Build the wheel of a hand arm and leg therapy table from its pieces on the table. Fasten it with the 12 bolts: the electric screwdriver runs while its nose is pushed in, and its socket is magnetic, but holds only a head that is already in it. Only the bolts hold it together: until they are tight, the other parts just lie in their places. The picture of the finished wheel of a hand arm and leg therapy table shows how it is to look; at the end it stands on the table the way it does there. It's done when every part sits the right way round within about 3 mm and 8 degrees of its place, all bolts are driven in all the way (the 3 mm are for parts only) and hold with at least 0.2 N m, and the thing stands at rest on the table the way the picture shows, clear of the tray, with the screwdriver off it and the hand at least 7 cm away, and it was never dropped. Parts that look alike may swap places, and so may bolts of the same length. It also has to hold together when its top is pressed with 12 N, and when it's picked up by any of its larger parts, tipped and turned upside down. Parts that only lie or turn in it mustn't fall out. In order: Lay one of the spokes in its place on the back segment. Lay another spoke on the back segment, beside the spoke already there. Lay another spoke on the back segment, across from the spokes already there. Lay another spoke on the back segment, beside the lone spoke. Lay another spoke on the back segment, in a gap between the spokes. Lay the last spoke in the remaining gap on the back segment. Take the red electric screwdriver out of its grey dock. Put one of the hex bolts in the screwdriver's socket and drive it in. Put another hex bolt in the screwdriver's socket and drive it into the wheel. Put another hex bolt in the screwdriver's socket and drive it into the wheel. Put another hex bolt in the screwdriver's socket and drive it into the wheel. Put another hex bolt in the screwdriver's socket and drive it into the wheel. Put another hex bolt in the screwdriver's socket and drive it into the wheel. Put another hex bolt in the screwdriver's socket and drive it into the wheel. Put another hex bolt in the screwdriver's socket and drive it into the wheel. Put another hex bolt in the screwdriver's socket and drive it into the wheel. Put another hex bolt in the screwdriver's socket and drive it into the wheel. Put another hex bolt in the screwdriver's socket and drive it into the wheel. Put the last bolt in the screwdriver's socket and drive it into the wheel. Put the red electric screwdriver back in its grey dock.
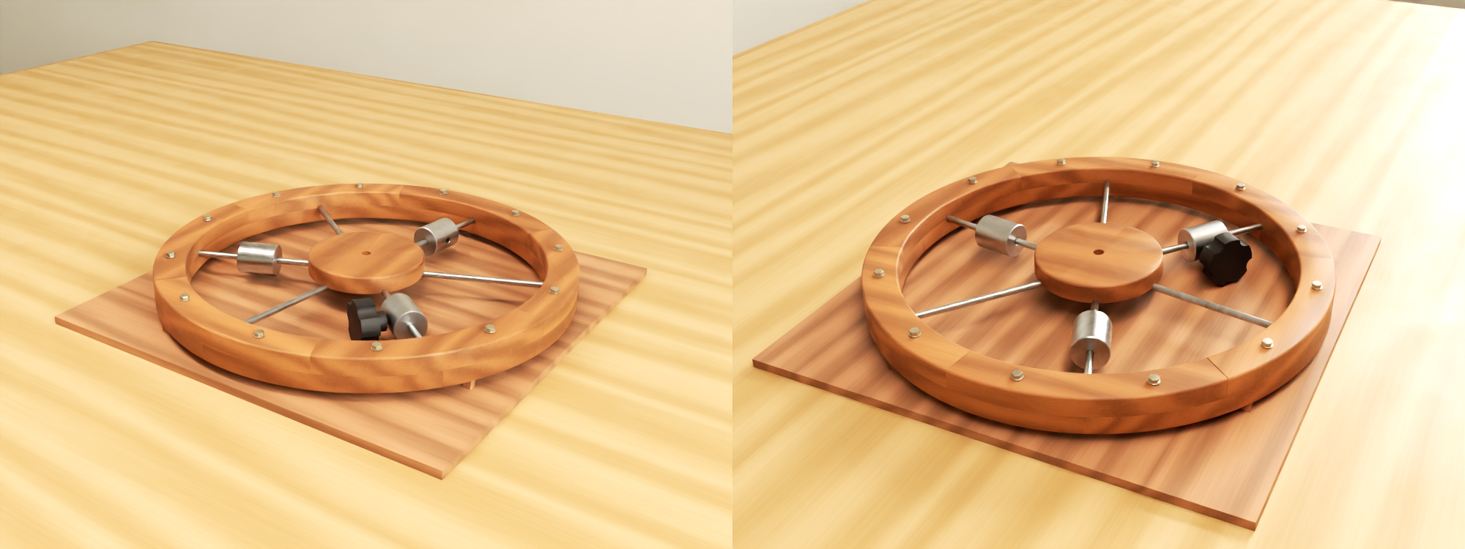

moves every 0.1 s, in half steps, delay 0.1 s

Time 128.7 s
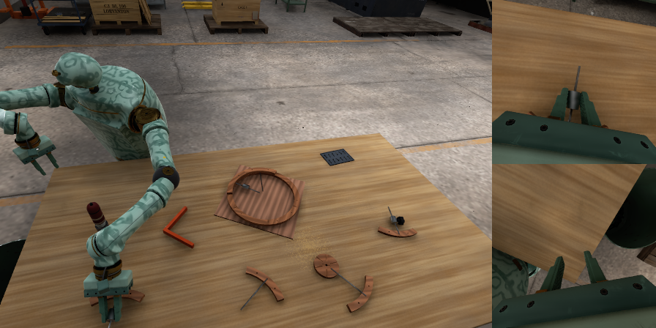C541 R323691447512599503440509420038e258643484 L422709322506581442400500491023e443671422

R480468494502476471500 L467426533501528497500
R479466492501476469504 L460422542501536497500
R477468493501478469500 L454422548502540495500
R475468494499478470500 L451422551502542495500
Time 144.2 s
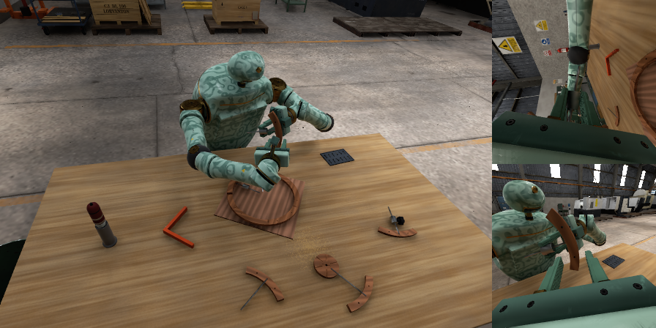C541 R542645451527510596595480475042e470662439 L527647465423510437528594481023e615680540

R511506548500502500500
R510502537
R507500525
R502500514
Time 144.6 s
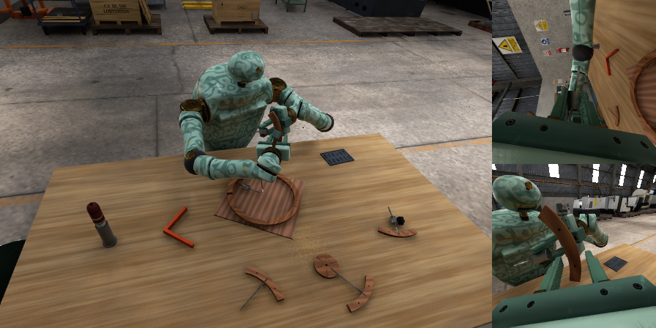C541 R544646460528510595595481474042e468666439 L527647465423510437528594481023e615680540

hold
hold
R499498503500500500460
R499498503498500501460
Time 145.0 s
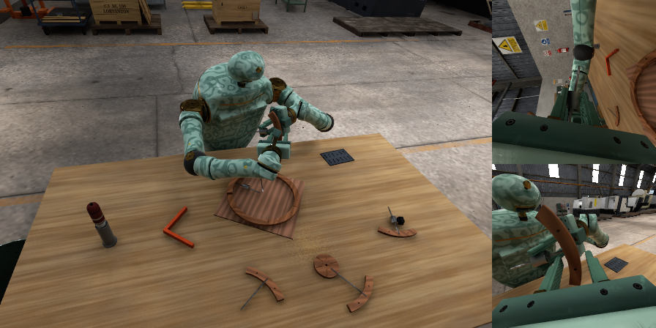C541 R544646461528510595595481474042e468666439 L527647465423510437528594481023e615680540

R500498500498500501475
R500498500500500500500
hold
hold
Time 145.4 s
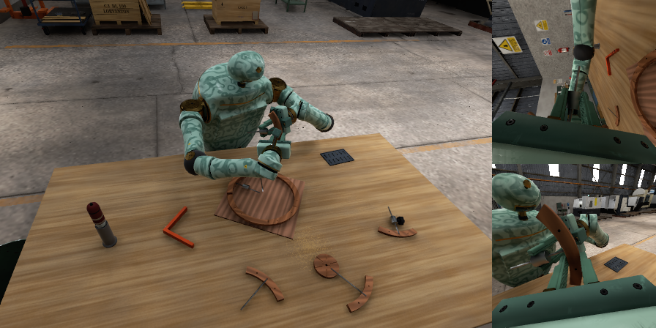C541 R544646461528511595595480474023e468666439 L527647465423510437528594481023e615680540

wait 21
L497500503500500500523
hold
hold
L500498500
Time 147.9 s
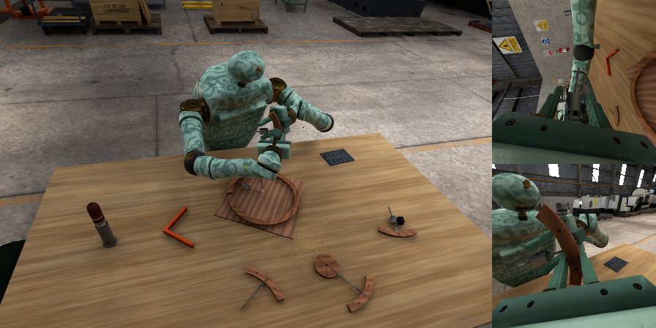C541 R544646461528511595595481474023e468666439 L527647466423510437528594481046e615680540

hold
R498498501 L502498504
R497498497 L506498508
R495496494 L516498517
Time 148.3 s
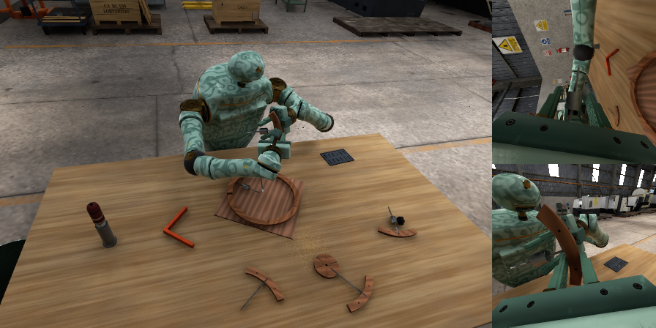C541 R544646461528511595595481474023e468666439 L527647466423510437528594481046e615680541

R496498491499500503500 L529496526
R496506486496502506500 L545492541
R496516482491504515500 L554488552
R495528474486506528500 L560486559
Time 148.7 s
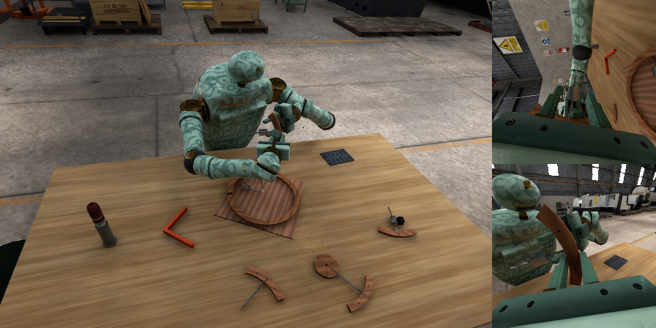C541 R543647458529514595595484473023e468664439 L535646473423510437528594481046e621681551

R492540468481510540500 L558484559
R491552465475512547500 L554482557
R488558464471516553500 L547482551
R489556461471520553500 L533486538
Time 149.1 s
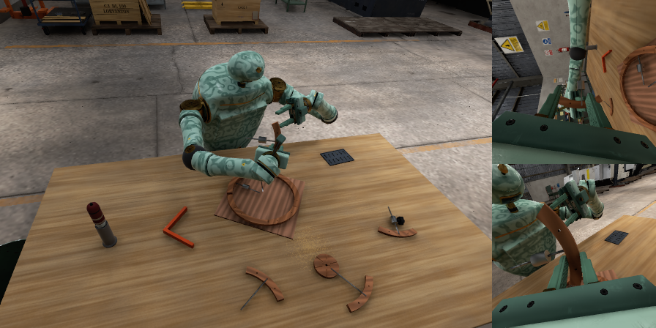C541 R542656451529533590595504468023e467658439 L546643484423510437528594481046e626681563

R488554459470522551500 L518492525
R486556460470526549500 L505496511
R486556460469528547500
R484554461469530543500
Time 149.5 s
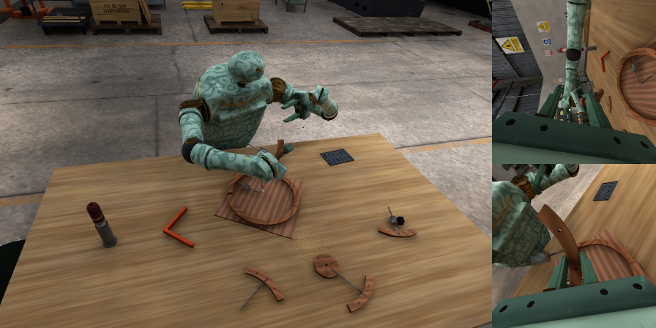C541 R539670442523565572578532446023e467651439 L551641489423510437528594481046e627680569

R486552460468534541500
R487550457466536537500 L499498503
R486548456466538535500
R486550456464540532500
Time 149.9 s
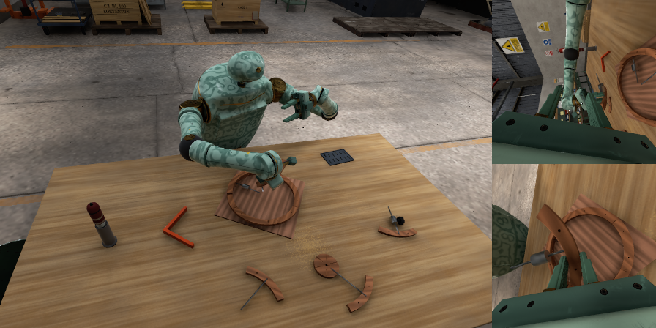C541 R537680433517584552554536424023e465649439 L551641489423510437528594481046e627680569

R486550456465542529500
R486548456465542525500
R486546456463542521500
R488546459468536517500
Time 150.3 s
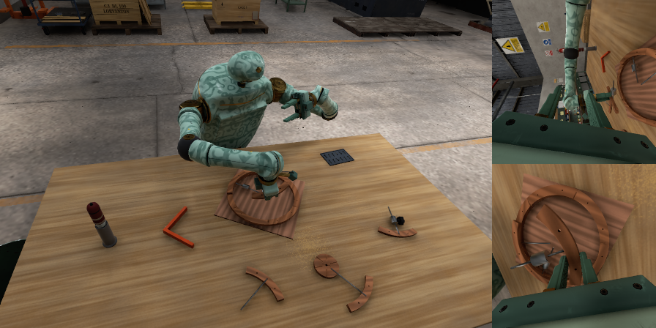C541 R534693422507598519515518403023e463649439 L551641489423510437528594481046e627680569

R491546465475530513500
R494544472484520509500
R498536481491510504500
R499524489
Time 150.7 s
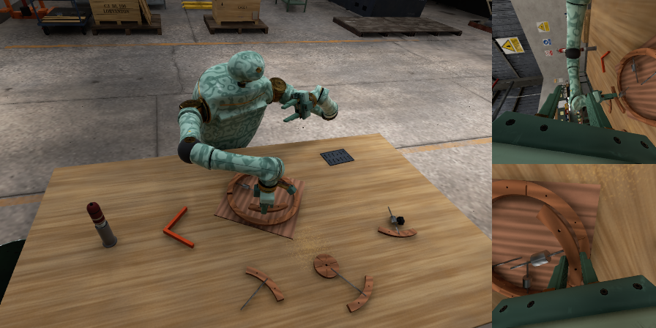C541 R532703415500600503495503400023e464652439 L551641489423510437528594481046e627680569

R499516494498500501500
hold
hold
hold
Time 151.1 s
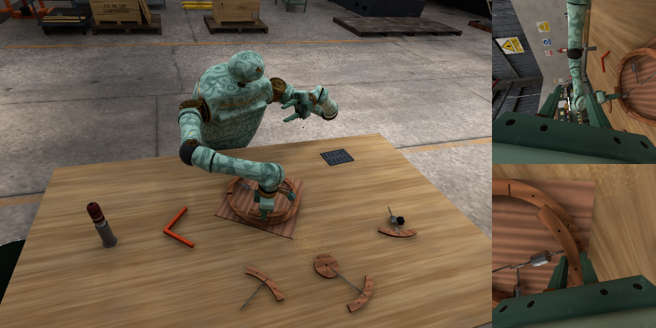C541 R533707413499600501494501400023e465654439 L551641489423510437528594481046e627680569

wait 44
R499498498
R500500491
R501500484
R502502479
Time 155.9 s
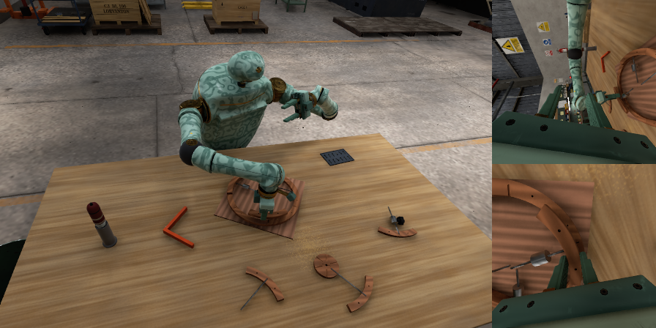C541 R533707412499600501494501400023e466654439 L551641489423510437528594481046e627680569

R501504482
R499506489
R500508496
R500510500
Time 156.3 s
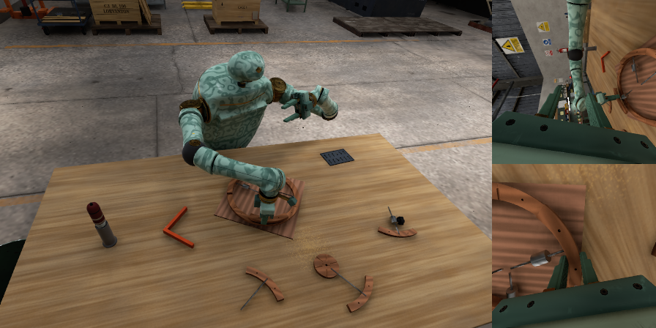C541 R533708409499600501494501400023e468655439 L551641489423510437528594481046e627680569

R500510504
R499508507
R499504507
R499504507
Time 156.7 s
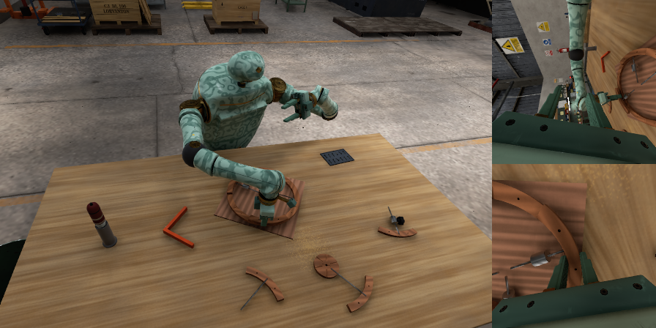C541 R533711409499600501494501400023e467656439 L551641489423510437528594481046e627680569

R499504507
R498506505500498500500
R499506503
hold
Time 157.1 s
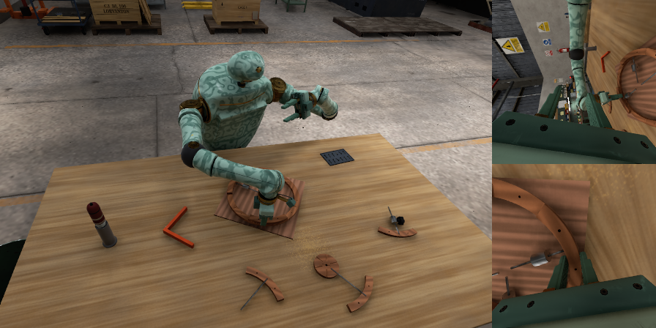C541 R533712410500600501494501400023e467657439 L551641489423510437528594481046e627680569

hold
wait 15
R500502500500500500514
R500502500500500500510
hold
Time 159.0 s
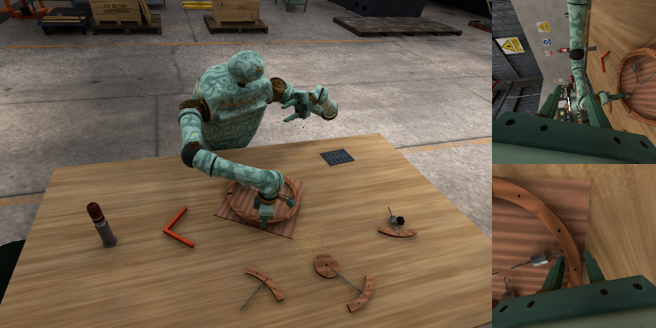C541 R533712410500600501495501400037e467657439 L551641489423510437528594481046e627680569

hold
hold
R500502500
R499506498
R499506498
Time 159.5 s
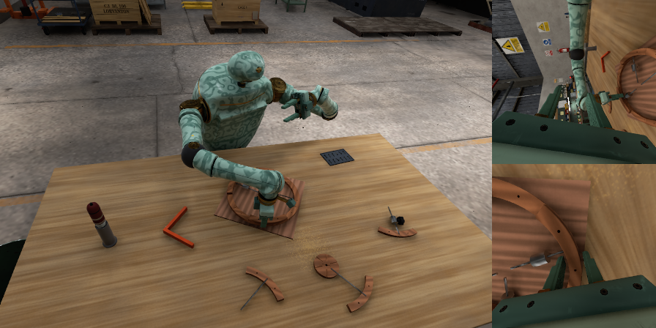C541 R533713410500600501495501400033e467657439 L551641489423510437528594481046e627680569

R500504500
hold
hold
R498498501500500500485
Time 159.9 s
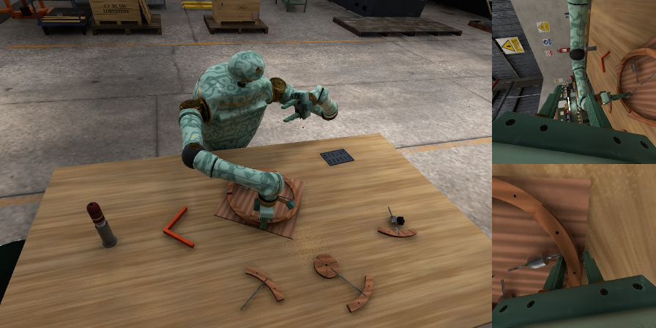C541 R533714409500600501495501400033e467658439 L551641489423510437528594481046e627680569

hold
hold
hold
hold
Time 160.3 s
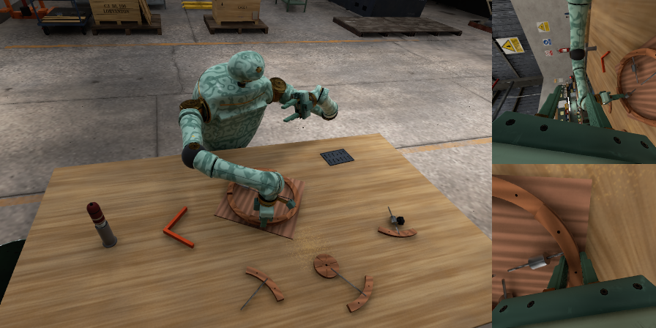C541 R533714410500600501495501400023e467658439 L551641490423510437528594481046e627680569

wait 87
R499498498498500501514
hold
hold
hold
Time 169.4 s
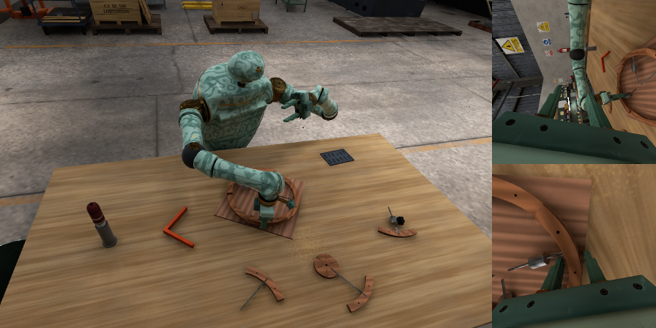C541 R533714409499600500495500400037e467658439 L551641489423510437528594481046e627680569

hold
R498494501
R498486501
R497472499
R497456499499502498500
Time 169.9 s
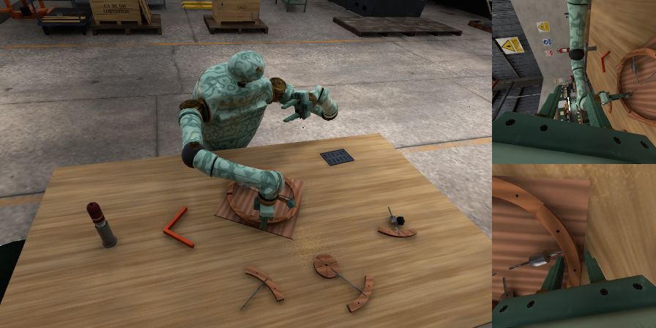C541 R533712409499600500495500400037e467657439 L551641489423510437528594481046e627680569

R498450490498506495500
R497454473494508487505
R495466450488514479500
R493478431482522471500
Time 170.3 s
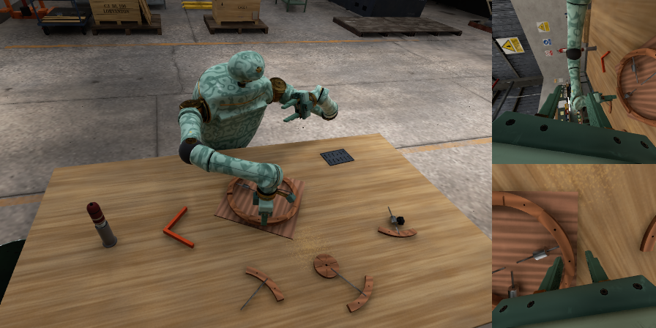C541 R532702403508600495488496401042e463653438 L551641489423510437528594481046e627680569

R492486420481524463500
R491488412481526458500
R490488406481526458500
R490488406482526455500
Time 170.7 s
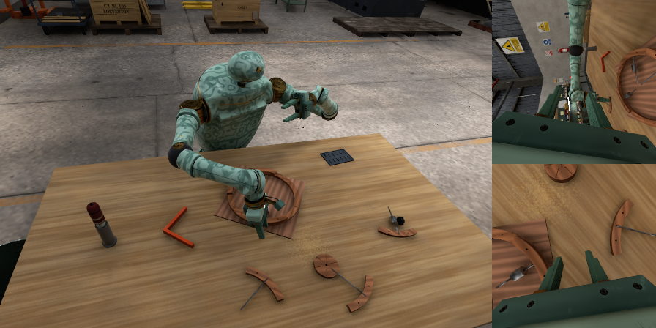C541 R531699387531593480470490405042e455657438 L551641489423510437528594481046e627680569

R492490409484524455500
R490490410486524454500
R489498417489520457500
R489514432490516463500
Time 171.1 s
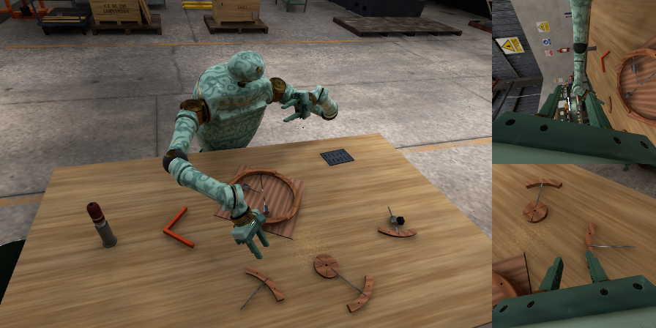C541 R529697367554576464451494413042e449665438 L551641489423510437528594481046e627680569

R491532451492512473500
R495544474495506485500
R499544489497502493500
R499534498
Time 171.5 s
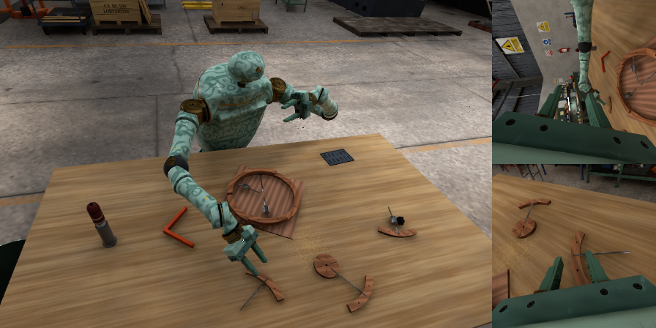C541 R528705358563565458444500417042e449674439 L551641489423510437528594481046e627680569

R499520503
R499506503
hold
hold
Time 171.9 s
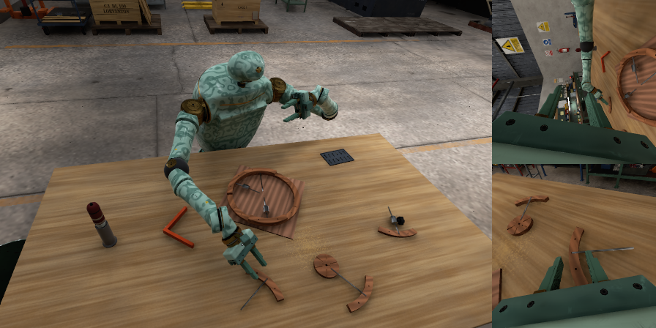C541 R528709358563564457444500417042e449677439 L551641489423510437528594481046e627680569

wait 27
R500500500
R500508500
R501516502
R502526504
R503530501
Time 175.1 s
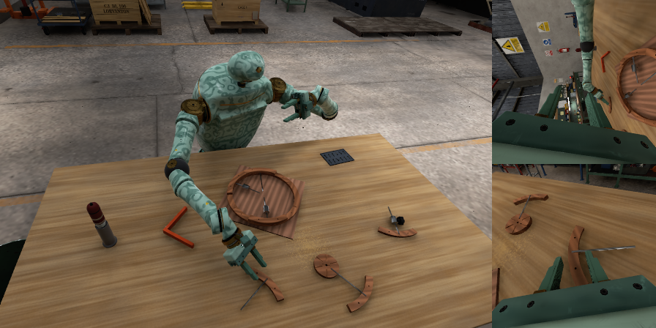C541 R528711358563565457444500417042e449678439 L551641489423510437528594481046e627680569

R503524501
R501510502
R501502502
hold
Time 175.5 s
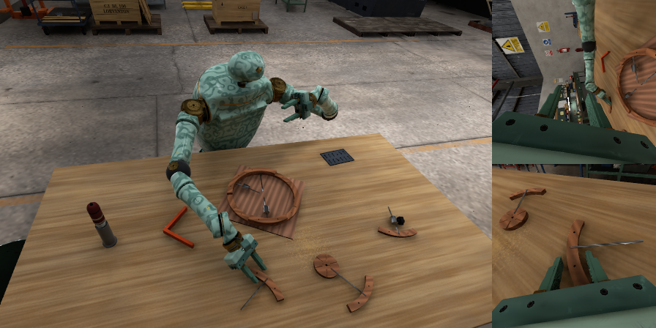C541 R528716358563564457444500417042e450680440 L551641489423510437528594481046e627680569

hold
R498498501502502499460
R498496501502502499460
R498496501500500500475
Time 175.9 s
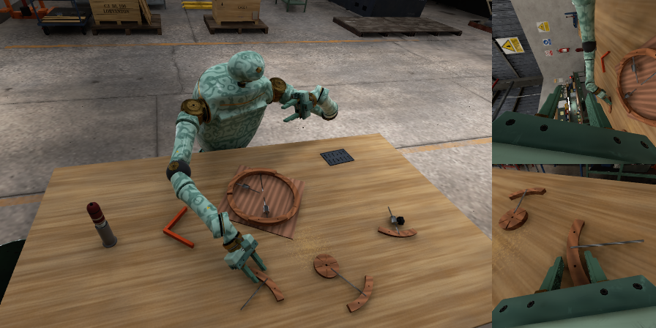C541 R528716358563565457444501417023e450680440 L551641489423510437528594481046e627680569

hold
hold
hold
R501498502
hold
hold
hold
hold
hold
hold
R498498501
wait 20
R501492502 L500500500503500501500
R499484503 L499500498508500503500
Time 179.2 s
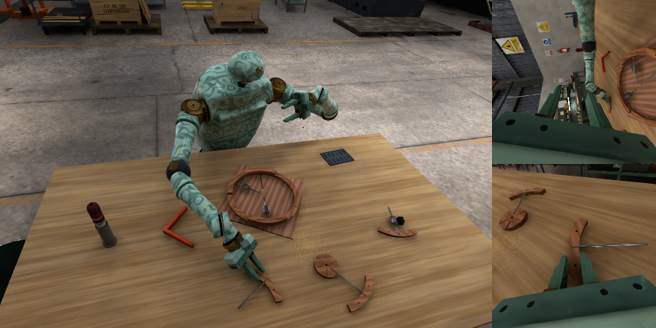C541 R528716358563565457444501417022e450680440 L551641489423510437528594481046e627680569

R499470503 L498498496518498510500
R497458503501500497500 L497500493525496515500
R499448518509504496500 L496502491531494519500
R501442537520506491500 L496502491536494521500
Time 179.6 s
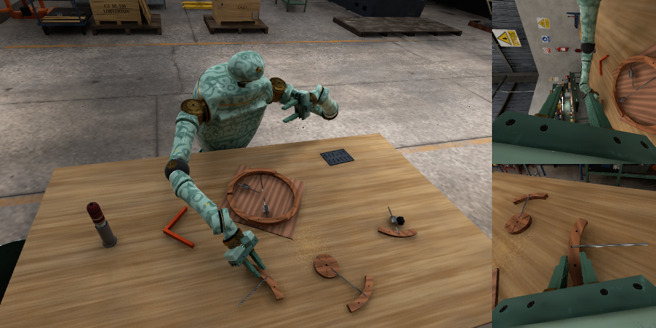C541 R528710359564564457444501417022e449678439 L551641488423513437522597493046e627679568

R503442556533510485500 L497500493539494522500
R504442571543516478500 L499502492541494523503
R507442583551518477500 L497502493539492524500
R511444587555518475500 L495500494539492522497
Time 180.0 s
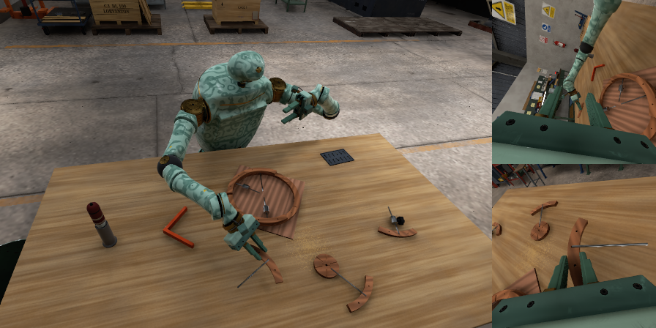C541 R529696372568566468437530428022e440672440 L550642486423518438502596526049e627676565

R512446589558518478500 L496500491539492522500
R510448590559518480500 L497502488539490522494
R509448593559518484500 L497504488539490522500
R508448595560518486500 L498504490538490520500
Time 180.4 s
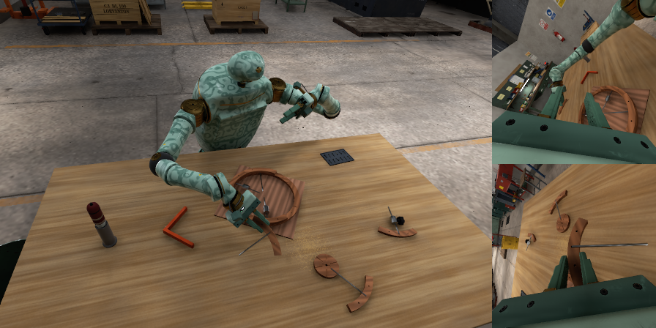C541 R531685391575565486436565458022e434671441 L549643483424523439483583553042e627673561

R506448596560518488500 L498504490538490520500
R506448596561516490500 L498502490539488522500
R506446596563516493500 L498502490539486522500
R506444594565516497500 L496502491538488520500
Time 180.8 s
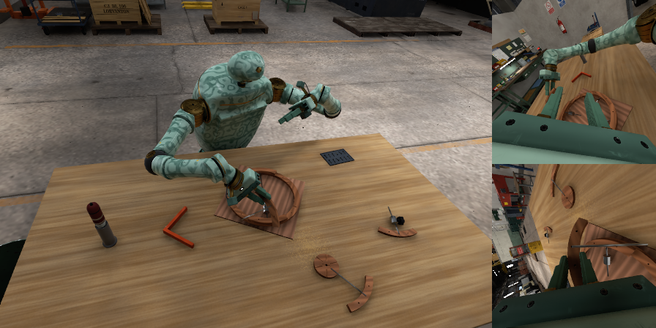C541 R532674411579561503439579500022e431670441 L549644481425528441466560572042e626671559

R507442593564514500500 L496502491538488520500
R507442593564514501500 L496504491538486520500
R507444593563514504500 L498504490538484520500
R506444592562512507500 L498502490538484520500
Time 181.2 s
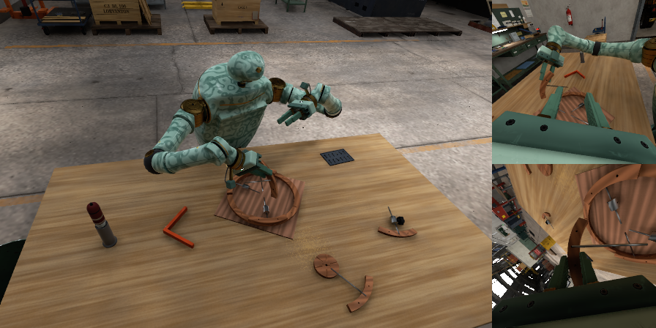C541 R533663428580557520440570538022e431669441 L548645479425533442453535581042e626669557

R506446590563512509500 L496502491538484520500
R505446592562510511500 L497500488538484520500
R500450588559508513500 L498500490535484519500
R499452580554508513500 L497502493532486516500
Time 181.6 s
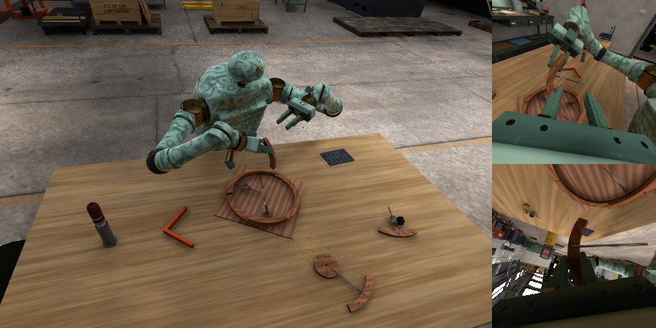C541 R535651450578549538442536573022e435668440 L548645476427538444439499579042e624665553

R499458564544506509500 L498502495525490513500
R500468544529502506500 L497500497518492510500
R500480524517500503500 L497500499509496505500
R501492511 L498500501503498501500
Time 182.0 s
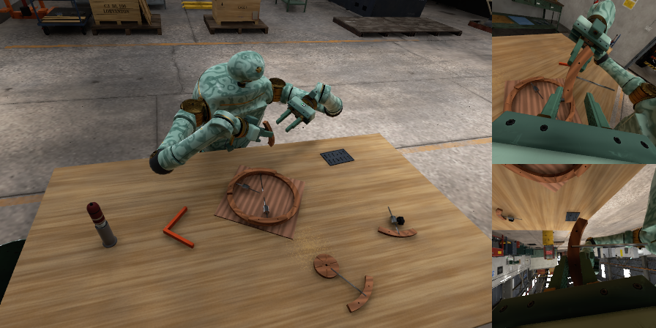C541 R534644461577543548443511582022e437667439 L547646474427541445434481573042e624664552

R501498502502500499500
L500498500500500500500
hold
hold
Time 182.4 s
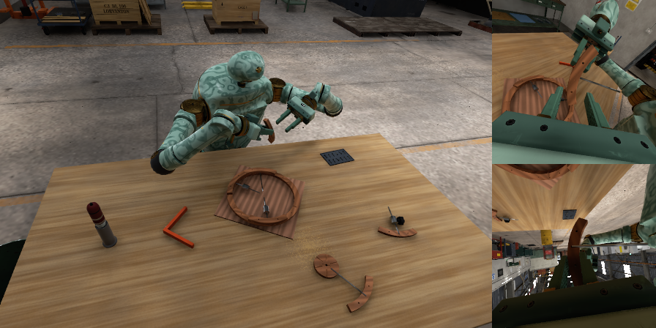C541 R535643462577542549443508582022e438668439 L547646474427541445434479572042e624664551

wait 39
B500502497
B502509487
R499498503 B505521472
B507532457
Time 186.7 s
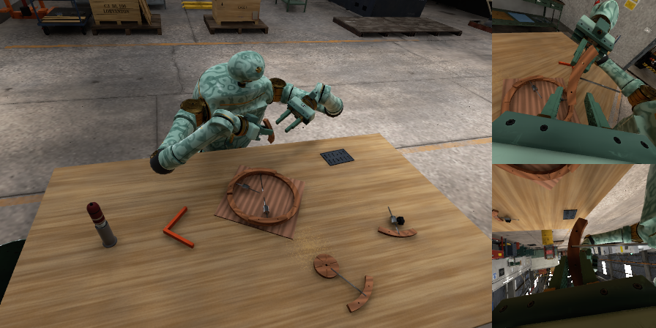C541 R534643462577541548444508583022e437667441 L547646474426541446435479573042e625664550

B509540444
L499498503 B511545436
B512547434
B512546435
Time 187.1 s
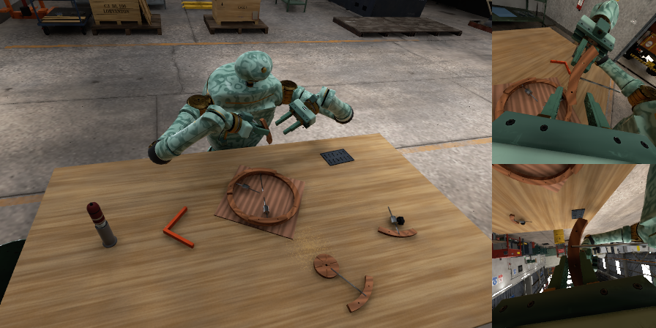C541 R530643461585542533461508592022e430667460 L545646470418541461449479584042e636664528

B510541443
B507533454
B505523469
B502511486
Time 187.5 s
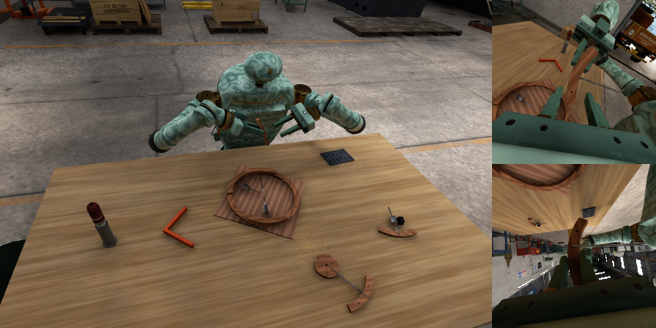C541 R527643461589542520474508596022e428668472 L543646467413541473462479590042e640664514

hold
hold
hold
hold
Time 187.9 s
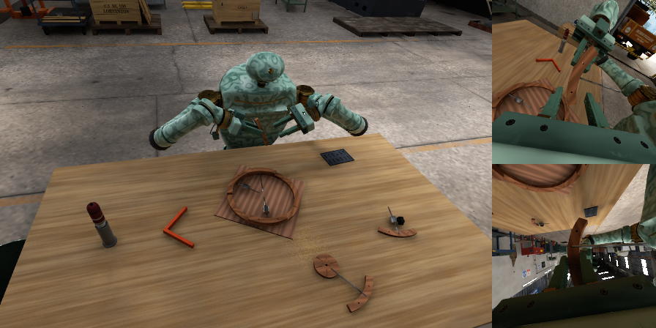C541 R526643461589542518477508597022e428667474 L542646467412541475465479591042e641664511

hold
hold
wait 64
L498500501
L488506497
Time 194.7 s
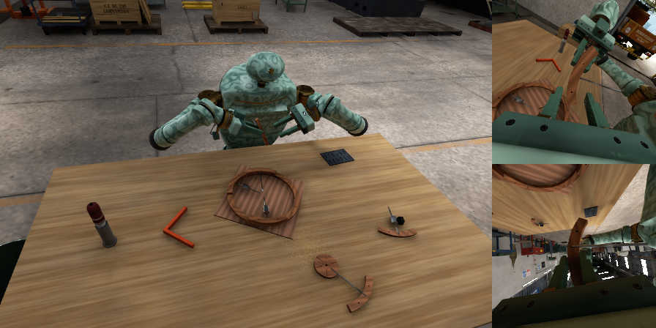C541 R526643461589542518477508597022e428667474 L542646467412541475464479591042e641664511

L474512492501500502500
L461518487
L454520486
L458516490
